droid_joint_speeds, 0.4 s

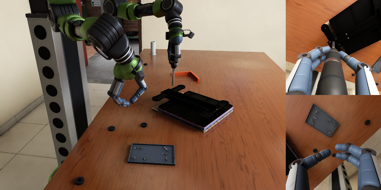R joints 41 -8 104 37 -94 93, 372 -392 172, -2 -5 -100, -65 -76 5, 9, tips 0 -14 130, 12 13 131, -12 13 131. L joints -24 -2 100 27 -69 135, 450 10 193, 0 1 -100, 42 -91 -1, 20, tips 0 20 145, 12 -16 146, -12 -18 146. Torso joints 798. Base. Camera 600 -1011 511, -25 87 -42, 96 27 -2

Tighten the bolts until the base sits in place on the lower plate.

[0.00, 0.00, 0.00, 0.00, 0.00, 0.00, 0.92, 0.000, 0.000, 0.000, 0.000, 0.000, 0.000, 0.000, 0.000, 0.000, 0.00, 0.00, 0.00, 0.00, 0.00, 0.00, 0.96, 0.000, 0.000, 0.000, 0.000, 0.000, 0.000, 0.000, 0.000, 0.000, 0.000, 0.000, 0.000, 0.000]
